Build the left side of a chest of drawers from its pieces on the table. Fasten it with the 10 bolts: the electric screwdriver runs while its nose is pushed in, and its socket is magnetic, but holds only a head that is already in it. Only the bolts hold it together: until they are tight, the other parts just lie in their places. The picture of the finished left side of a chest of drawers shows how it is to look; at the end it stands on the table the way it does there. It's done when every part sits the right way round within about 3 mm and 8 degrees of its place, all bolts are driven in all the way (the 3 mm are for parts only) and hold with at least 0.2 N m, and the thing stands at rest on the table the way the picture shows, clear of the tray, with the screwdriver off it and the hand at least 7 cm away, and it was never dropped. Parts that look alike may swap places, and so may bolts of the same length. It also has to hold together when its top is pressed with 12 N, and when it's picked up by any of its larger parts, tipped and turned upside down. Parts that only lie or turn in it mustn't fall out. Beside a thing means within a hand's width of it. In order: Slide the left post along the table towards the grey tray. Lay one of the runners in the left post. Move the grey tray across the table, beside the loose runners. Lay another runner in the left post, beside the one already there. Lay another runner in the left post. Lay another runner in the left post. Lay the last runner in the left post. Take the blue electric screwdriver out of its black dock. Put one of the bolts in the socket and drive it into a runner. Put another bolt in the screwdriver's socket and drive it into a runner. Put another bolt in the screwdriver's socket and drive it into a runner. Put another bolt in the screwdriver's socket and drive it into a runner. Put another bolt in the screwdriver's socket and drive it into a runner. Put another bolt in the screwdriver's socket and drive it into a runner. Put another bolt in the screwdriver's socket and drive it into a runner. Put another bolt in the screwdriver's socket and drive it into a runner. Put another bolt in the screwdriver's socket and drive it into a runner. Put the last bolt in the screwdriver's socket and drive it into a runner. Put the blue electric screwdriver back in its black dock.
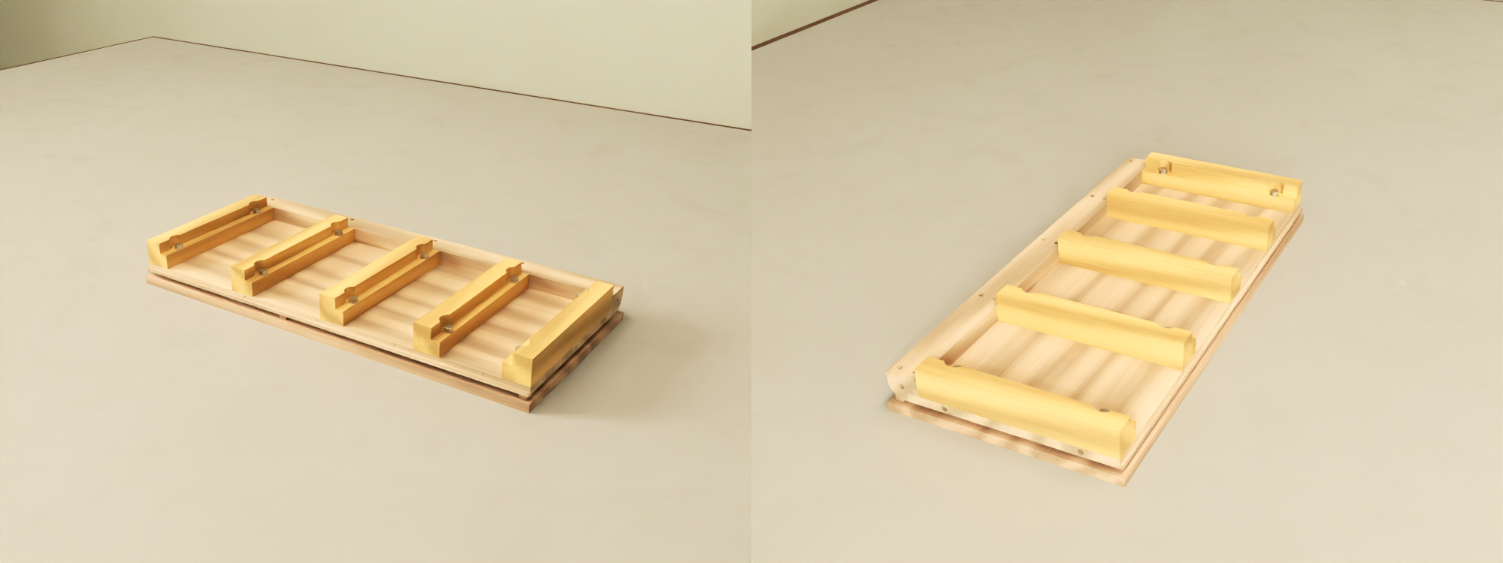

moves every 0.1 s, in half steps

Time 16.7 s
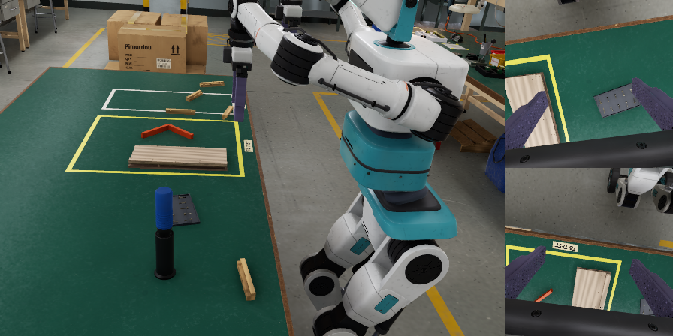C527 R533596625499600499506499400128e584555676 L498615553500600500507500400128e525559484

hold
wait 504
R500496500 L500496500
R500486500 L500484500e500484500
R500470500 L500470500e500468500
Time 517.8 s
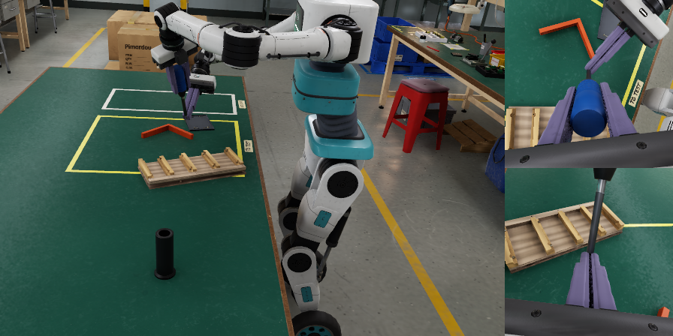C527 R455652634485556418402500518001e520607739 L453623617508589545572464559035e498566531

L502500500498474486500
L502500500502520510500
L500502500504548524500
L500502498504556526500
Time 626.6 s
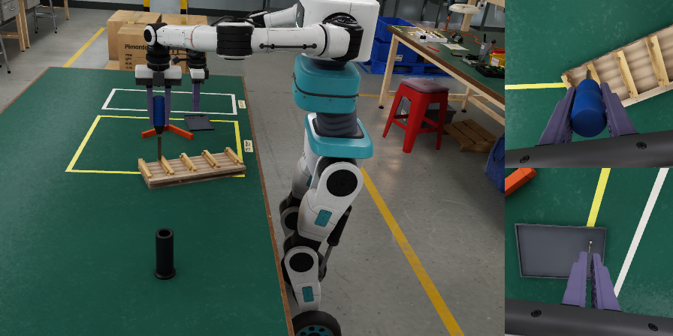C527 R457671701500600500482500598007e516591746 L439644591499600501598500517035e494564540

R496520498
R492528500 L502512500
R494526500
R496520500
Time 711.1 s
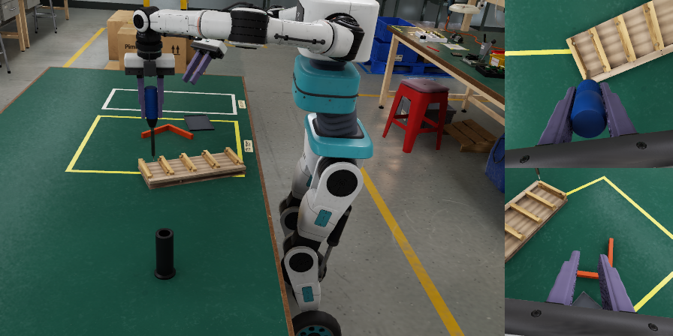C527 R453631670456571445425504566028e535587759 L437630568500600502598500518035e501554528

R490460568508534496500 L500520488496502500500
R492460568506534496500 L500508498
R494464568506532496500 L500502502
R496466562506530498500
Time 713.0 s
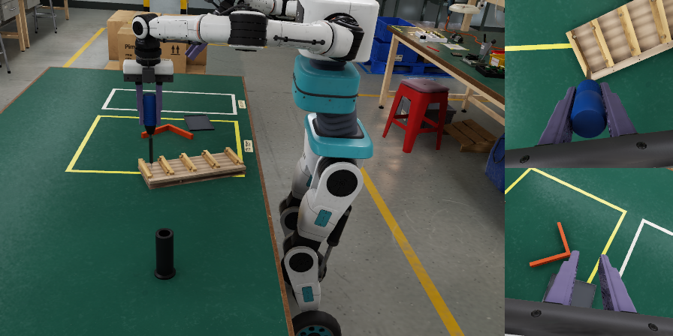C527 R451616694441577473459500591030e542577764 L437633567500600500599500517035e501555528

R502500500
hold
hold
hold
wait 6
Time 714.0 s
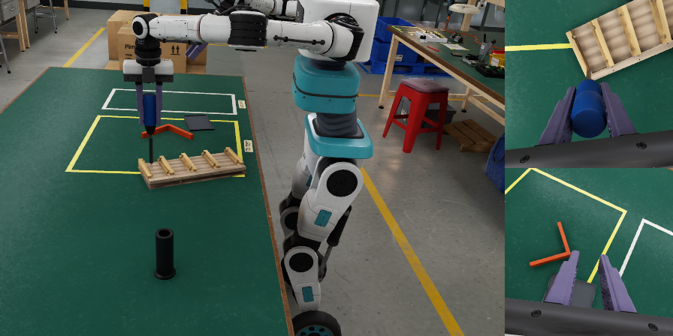C527 R451616694442577473459500591030e543577764 L437633567500600500599500517035e501555528

hold
hold
hold
hold
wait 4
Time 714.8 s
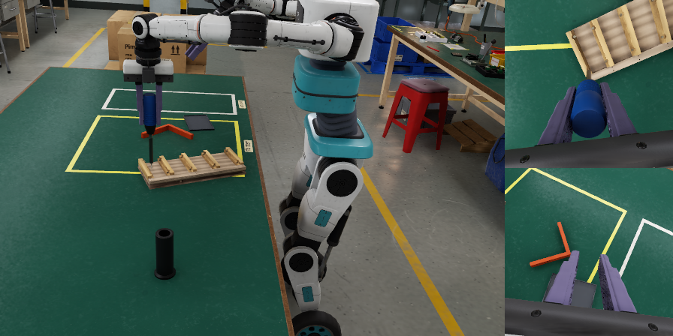C527 R451616694442577473459500591030e543577764 L437633567500600500599500517035e501555528

hold
hold
hold
hold
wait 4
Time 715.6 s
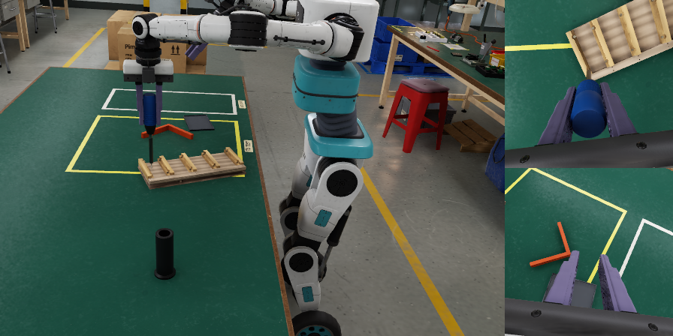C527 R451616694442577473459500591030e543577764 L437633567500600500599500517035e501555528

hold
hold
hold
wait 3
L502504498
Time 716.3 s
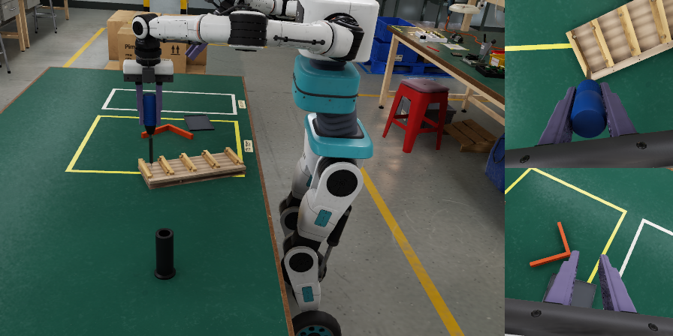C527 R451616694442577473459500591030e543577764 L437633567500600500599500517035e501555528

L502512498
L502516498
L500516500
L502514500
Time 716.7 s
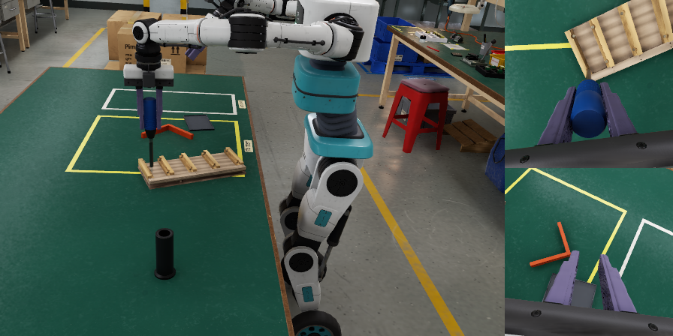C527 R451616694442577473459500591030e543577764 L437637567500600500599500517035e501557527

L502510500
L500506500500500502500
L500504500
L500502500
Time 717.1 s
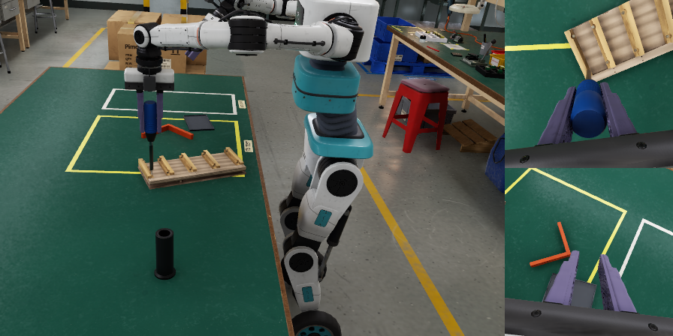C527 R451616694442577473459500591030e543577764 L438639567499600500599501517035e501558527

L500502500
L500504500
L500506500
L500506500
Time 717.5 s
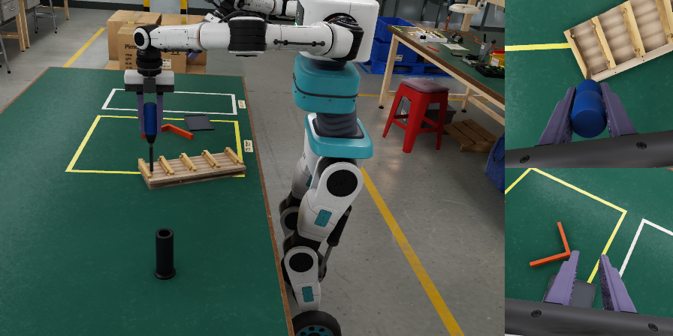C527 R451616694441577473459500591030e543577764 L437640566499600500599501517035e501558527

L500506500
hold
L500500502
hold
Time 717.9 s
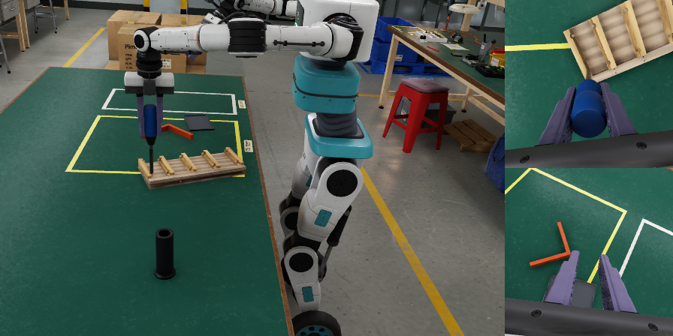C527 R451616694442577473459500591030e543577764 L437642567499600500599501517035e501559527

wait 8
L500498500
hold
hold
hold
hold
hold
hold
hold
L500500500
L502504500
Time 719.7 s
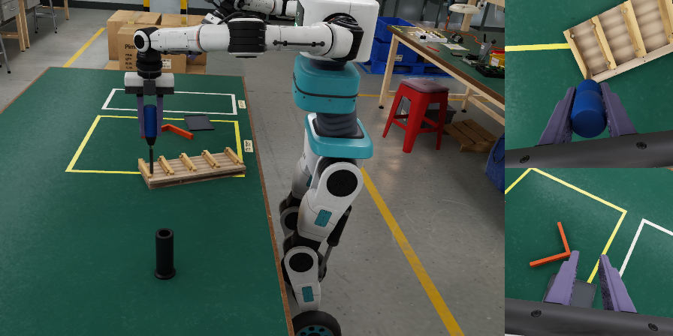C527 R451616694441577473459500591030e543577764 L437642567499600500599501517035e501559527

L502506500
L502508500
L500512500
L500512500
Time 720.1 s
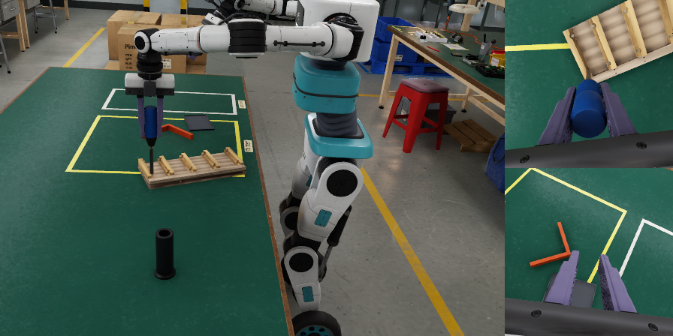C527 R451616694441577473459500591030e543577764 L438643567499600500599501517035e501559527

L500510500
L502510500
hold
L500510500
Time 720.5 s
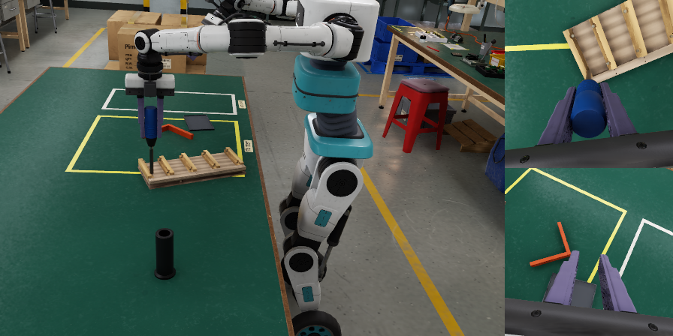C527 R451616694441577473459500591030e543577764 L438643567499600500599501517035e500560527

hold
L500510500
L502510500
hold
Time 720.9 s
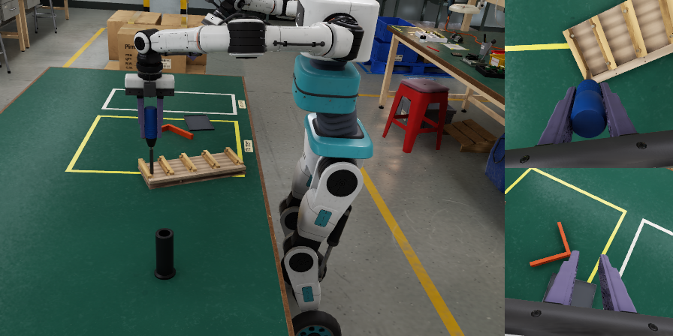C527 R451616694441577473459500591030e543577764 L438643567499600500598501517035e500560528

hold
L500512498
hold
hold
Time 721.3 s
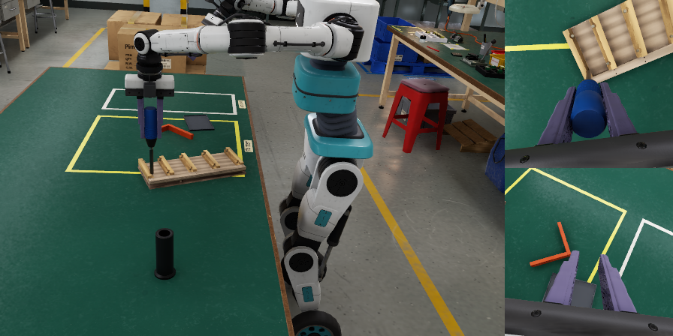C527 R451616694441577473459500591030e543577764 L438643567499600500599501517035e500560528

L500510500
hold
hold
hold
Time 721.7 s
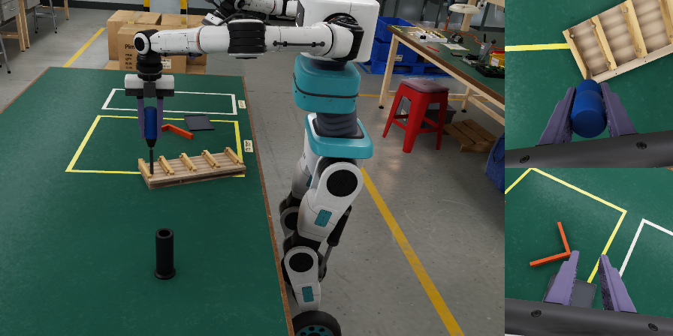C527 R451616694441577473459500591030e543577764 L438643567499600500598501517035e500560528

hold
hold
hold
L502510500
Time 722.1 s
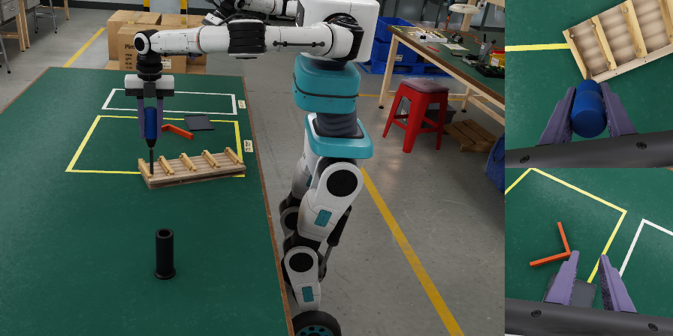C527 R451616694441577473459500591030e543577764 L438643567499600500598501517035e500560528

hold
hold
L500510500
L500512500
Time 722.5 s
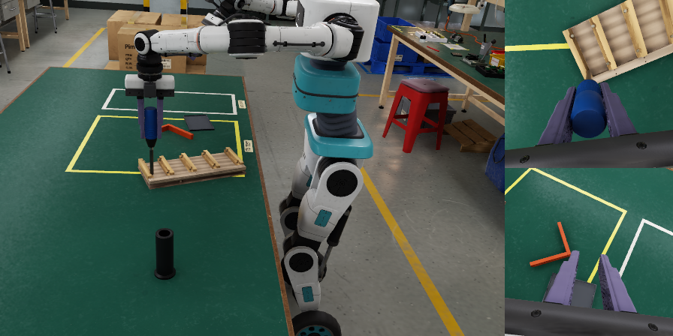C527 R451616694441577473459500591030e543577764 L438644567499600500598501517035e500560528

hold
hold
hold
hold
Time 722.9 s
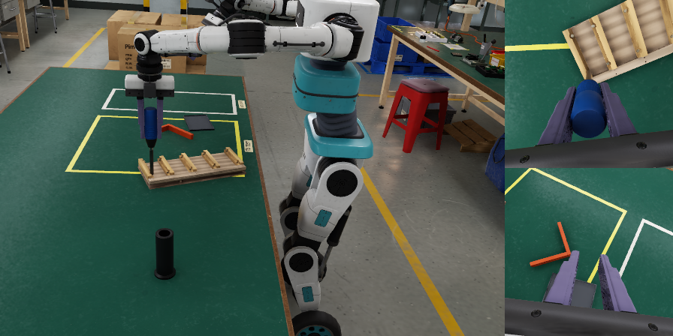C527 R451616694441577473459500591030e543577764 L438644567499600500598501517035e500560528

hold
L500512498
hold
hold
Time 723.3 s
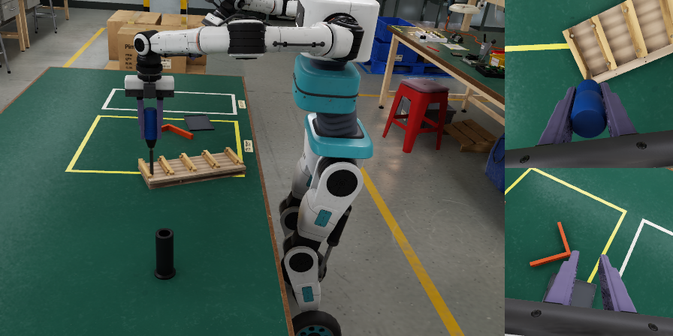C527 R451616694441577473459500591030e543577764 L438644567499600500599500517035e500560528

L502510500
L500510500
hold
hold
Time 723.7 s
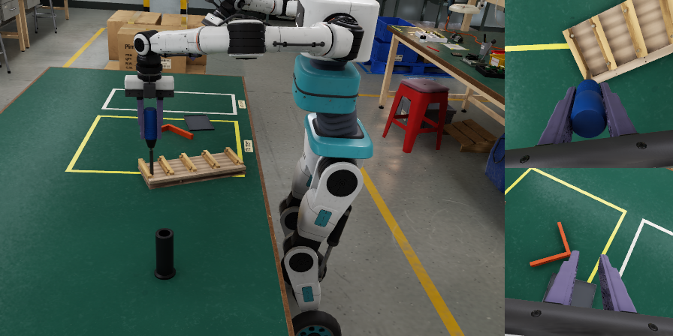C527 R451616694441577473459500591030e543577764 L437644567500600500598500517035e500560528

hold
hold
hold
L500512500
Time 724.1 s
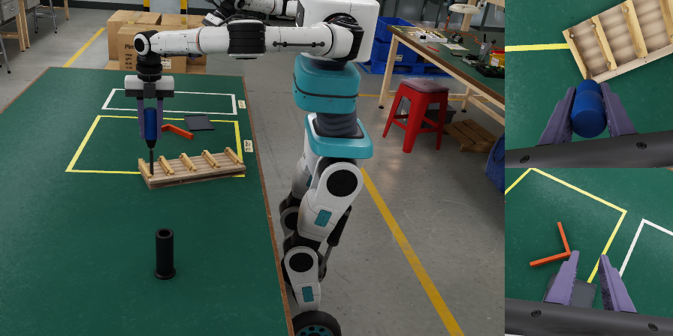C527 R451616694441577473459500591030e543577764 L437644567500600500599500517035e500560528

hold
hold
hold
hold
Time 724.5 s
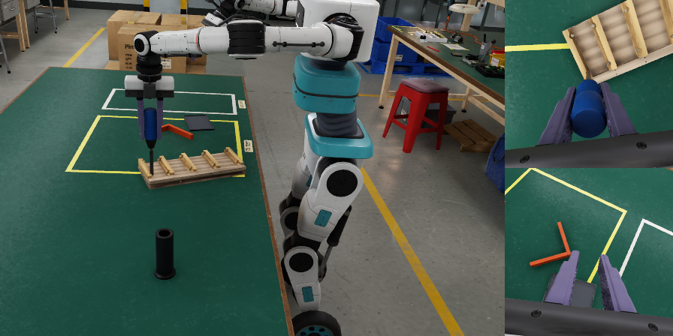C527 R451616694441577473459500591030e543577764 L437644567500600500598500517035e500560528

hold
hold
L502510500
hold
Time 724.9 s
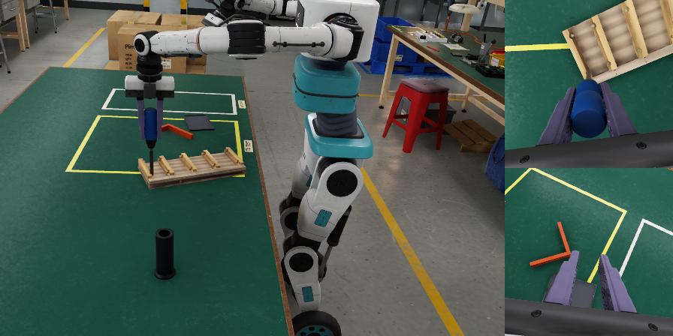C527 R451616694441577473459500591030e543577764 L438644567499600500598501517035e500560528

L500512500
hold
hold
hold
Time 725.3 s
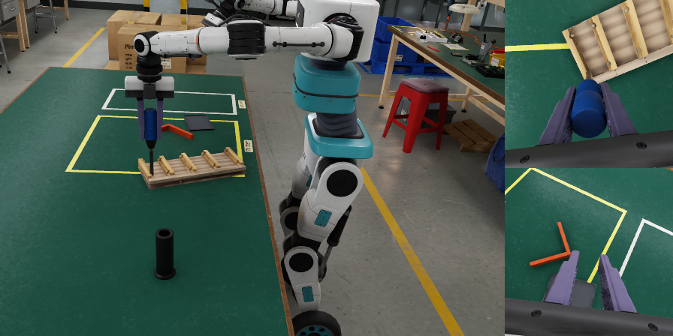C527 R451616694441577473459500591030e543577764 L437644567500600500598500517035e500560528

hold
hold
hold
hold
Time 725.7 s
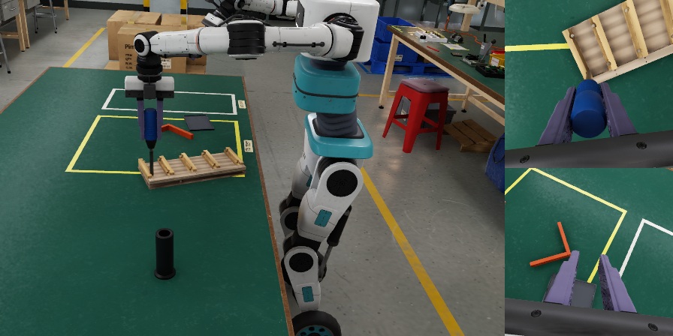C527 R451616694441577473459500591030e543577764 L437645567499600500598501518035e500560528

L502512500
hold
hold
L500510500
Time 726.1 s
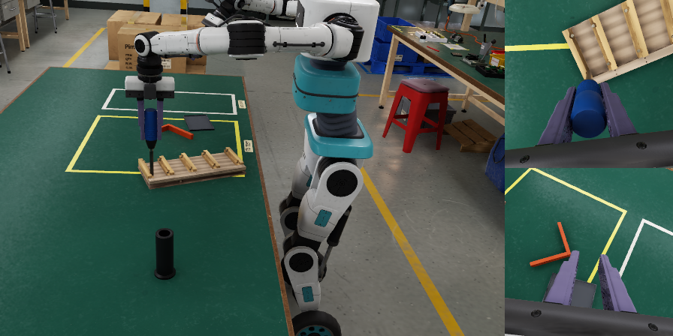C527 R451616694441577473459500591030e543577764 L438645567499600500598501517035e500560528

hold
hold
hold
hold
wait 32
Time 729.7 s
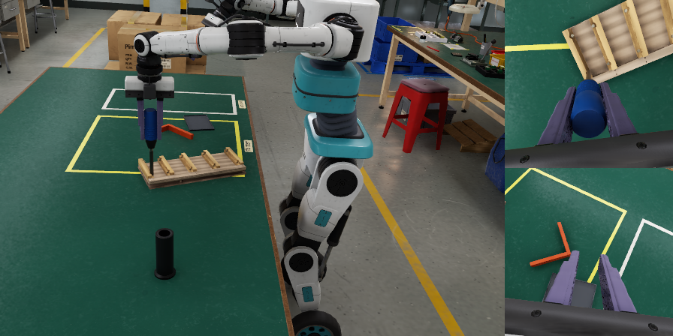C527 R451616694441577473459500591030e543577764 L438645567499600500598501517035e500561528

hold
L500506500
L502500500
L506500502498500504500
L512504504496500510500
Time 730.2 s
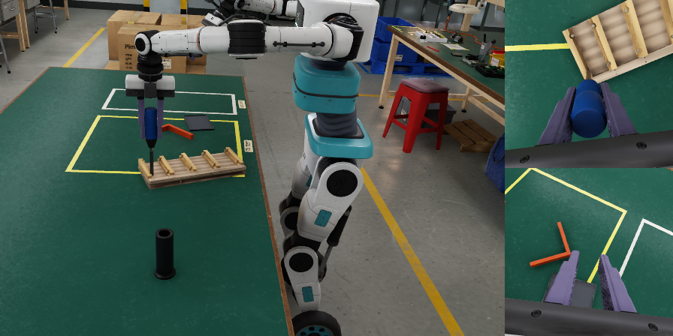C527 R451616694441577473459500591030e543577764 L438644567498600499598502517035e501560527

L520506508492500516500
L528508512488500524500
L534510512486500528500
L534512512488500528500e514486484
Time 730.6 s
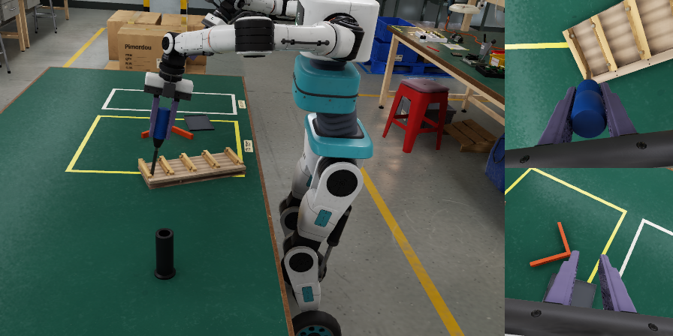C527 R451616694441577473459500591030e543577764 L444644569479597491596522516035e505557522

L530514510488500526500
L526512510488500522500
L516508506492500514500
L508500502496500506500
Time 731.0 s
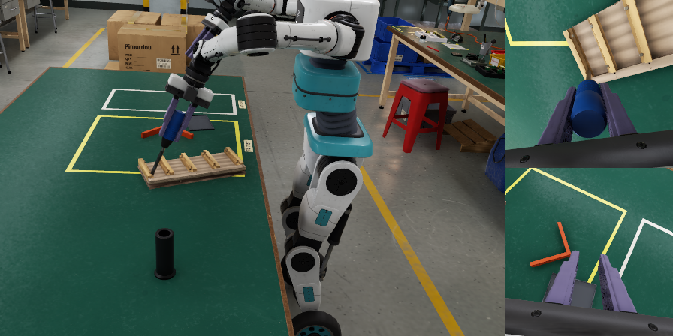C527 R451616694442577473459501591030e543577764 L449646572462591483590541513035e506556521

L504490502
L506478502
L506474504
L508478502
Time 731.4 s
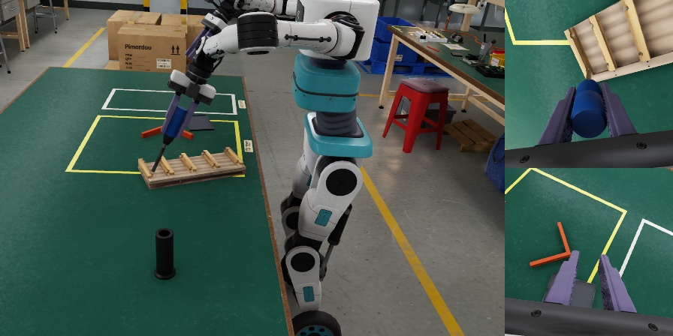C527 R451616694441577473459500591030e543577764 L450643572462591482590541513035e506555520

L512474480500500498500
L516468452502500494500
L514468428504500492500
L510472412504500492500
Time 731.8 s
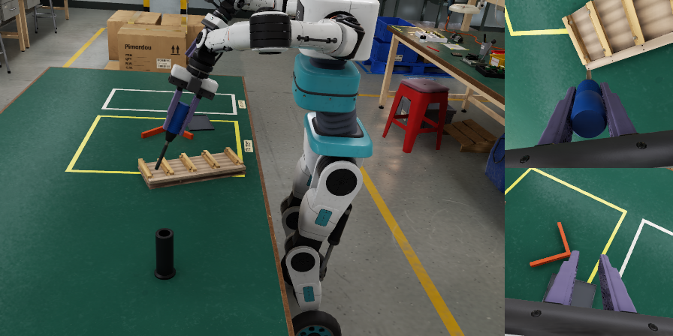C527 R451616694441577473459500591030e543576764 L453637563465592484592537514035e515553512

L508476406504498490500
L510478406504498490500
L510476406504500490500
L512476406504500490500
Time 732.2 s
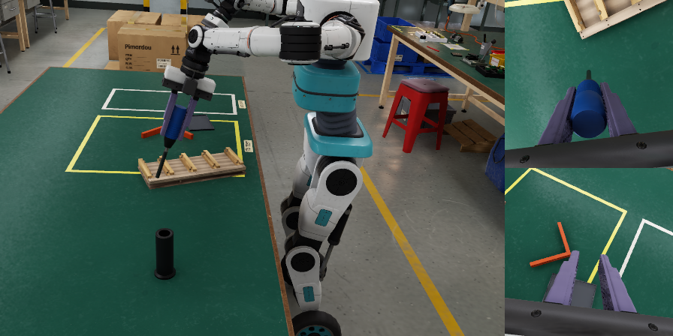C527 R451616694442577473459500591030e543576764 L455632542472595488594530515035e530555502

L509474404504500490500
L509472404504500490500
L509474404504500490500
L507476404502500490500
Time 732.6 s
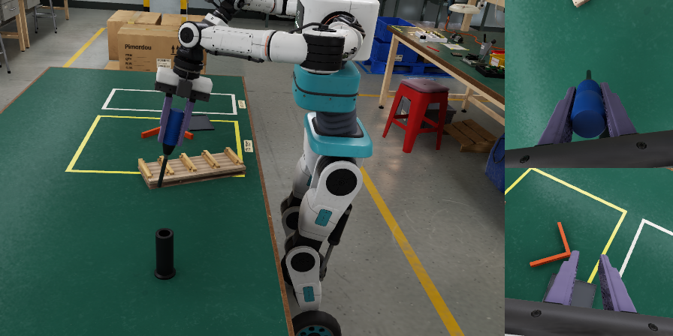C527 R451616694441577473459500591030e543576764 L457626520480598492596521516035e540557497

L509476404502500490500
L510476406502500490500e512494498
L509476404504500492500
L507474402504500492500
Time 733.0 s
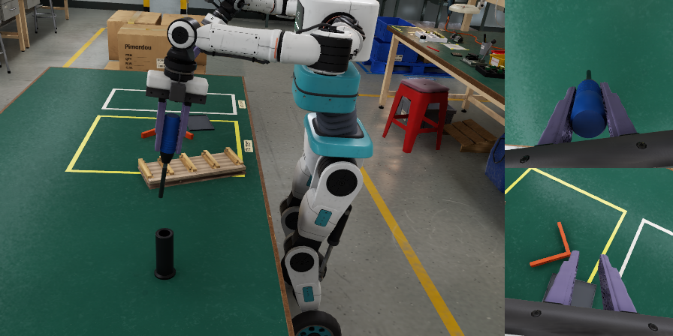C527 R451616694441577473459500591030e543577764 L459621499487599495598514517035e543557496

L507476404502500490500
L508478408502500490500
L508478408502498490500
L510480408502500490500
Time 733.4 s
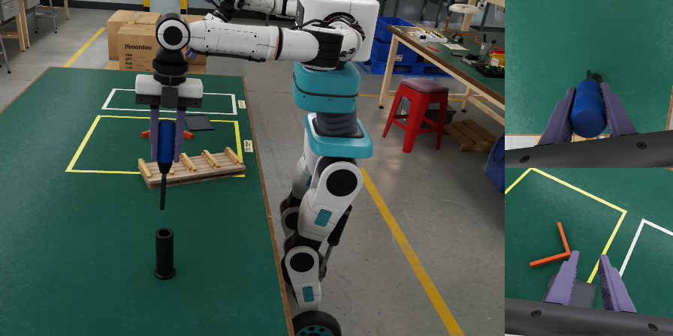C527 R451616694441577473459500591030e543577764 L461617478495600499598505517035e537555499

L508494424500500492500
L506512446500500494500
L504520470
L502518490
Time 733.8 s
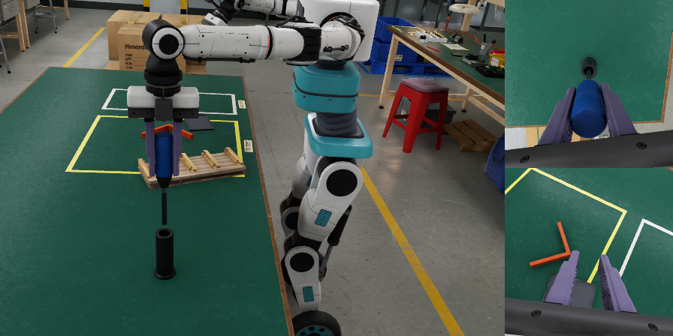C527 R451616694441577473459500591030e543577764 L463618465499600501599501517035e528555503

L502516498
L502518500
L500530500
L498544498
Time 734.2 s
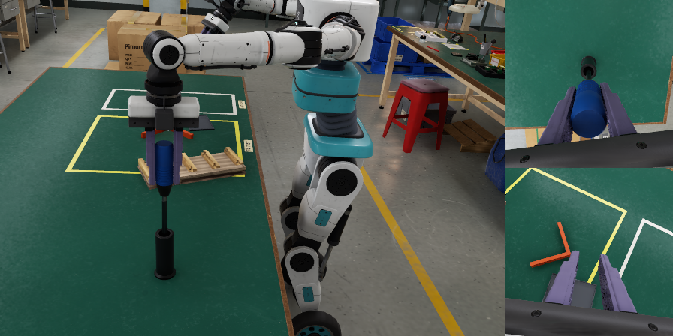C527 R451616694441577473459500591030e543577764 L463623465499600500599501517035e529557502

L498556498
L500562502e498516500
Re498500500 L500566502
L498564502
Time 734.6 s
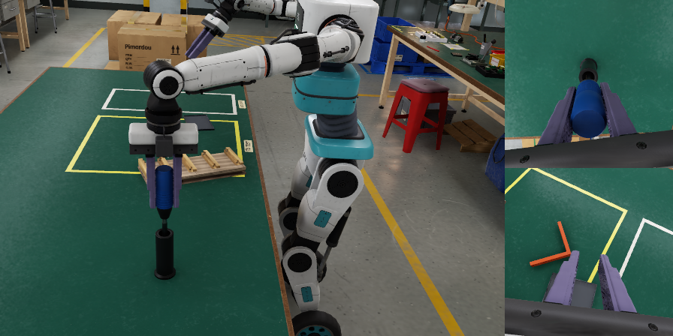C527 R451617694442577473459500591030e542578764 L463638465499600500599501517035e528561502

L500554502
L502536500
L502520500
L500514500
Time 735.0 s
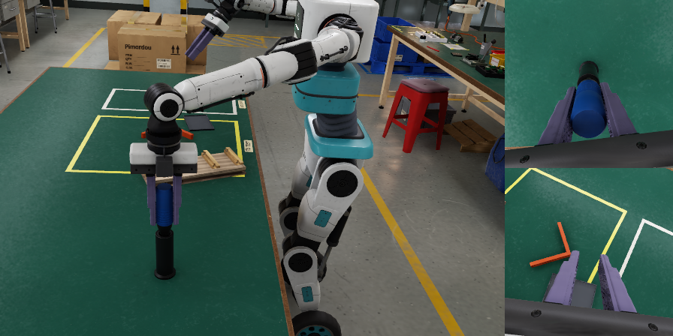C527 R451616694441577473459500591030e543577764 L463647465499600500599501517035e527564503

L500510500
L500506500
L500502500
hold
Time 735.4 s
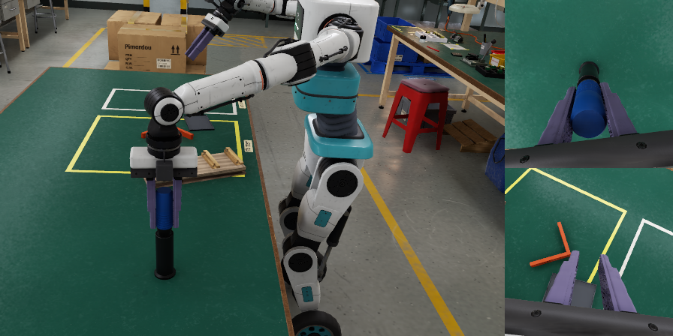C527 R451616694441577473459500591030e543577764 L463649465499600500599501517035e526565503

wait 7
L500504500500500500527
hold
hold
hold
hold
hold
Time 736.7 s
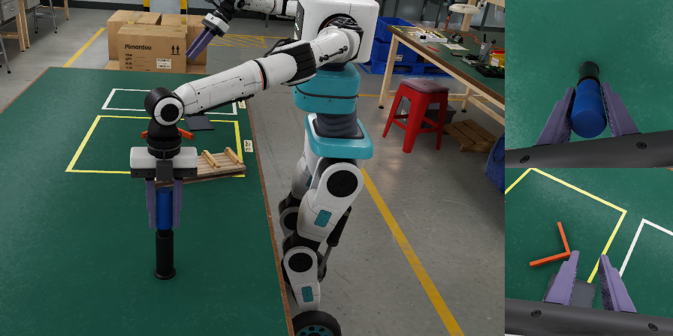C527 R451616694441577473459500591030e543577764 L463649465499600500599501517049e526565503

hold
hold
L500498500
L500492500
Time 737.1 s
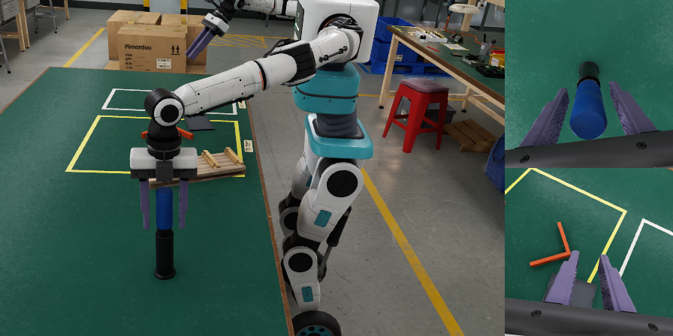C527 R451616694441577473459500591030e543577764 L463649465499600500599501517062e526566503

L500484500
L500466500
L500446498
L502432498
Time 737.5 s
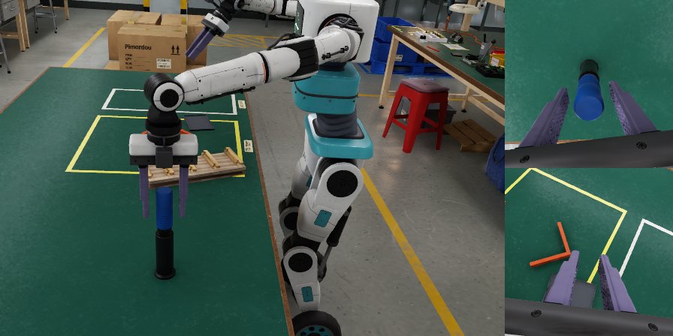C527 R451616694441577473459500591030e543577764 L463640465499600500599501517062e527563502

L502426502
L500428502
L498432500
L498448500
